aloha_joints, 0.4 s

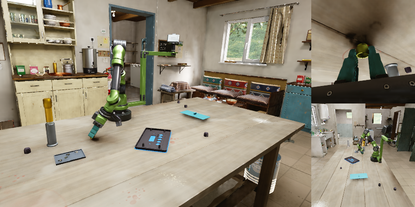R joints 23 29 -9 124 -57 48 122, 220 -266 29, -33 -42 -85, 79 -62 0, 24. Camera 1120 -569 438, -76 60 -25, 61 79 3
[0.396, 0.503, -0.164, 2.162, -0.991, 0.836, 2.128, 0.25]

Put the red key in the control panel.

[0.370, 0.400, -0.146, 2.164, -0.984, 0.921, 2.013, 0.00]
